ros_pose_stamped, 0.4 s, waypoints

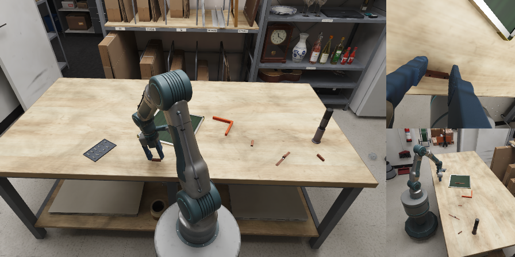R 379 194 44, -1 -24 -97, -2 -97 24, 44. Base. Camera -472 14 926, 77 2 -63, 3 -100 1
pose: {position: {x: 0.3791, y: 0.1938, z: 0.0442}, orientation: {x: 0.993, y: -0.013, z: -0.003, w: 0.120}}
gripper: {position: 0.0445}
base: {forward: 0.0000, left: 0.0000, turn_left: 0.000}

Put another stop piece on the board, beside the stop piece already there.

pose: {position: {x: 0.3946, y: 0.1842, z: 0.0657}, orientation: {x: 0.989, y: -0.092, z: -0.011, w: 0.114}}
gripper: {position: 0.0377}
